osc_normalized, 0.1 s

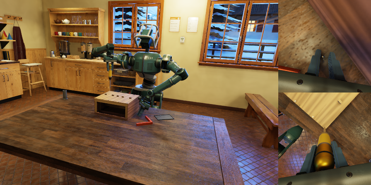R 313 -268 1115, 0 0 -100, 81 -59 0, 31. L 443 78 776, 30 -36 -88, -77 -64 0, 18. Base. Camera 1799 502 1369, -92 -29 -27, -32 95 5

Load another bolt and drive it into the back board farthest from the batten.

[0.000, 0.000, 0.000, 0.000, 0.000, 0.000, 1.00, 0.000, 0.000, 0.000, 0.000, 0.000, 0.000, 0.67, 0.000, 0.000, 0.000]
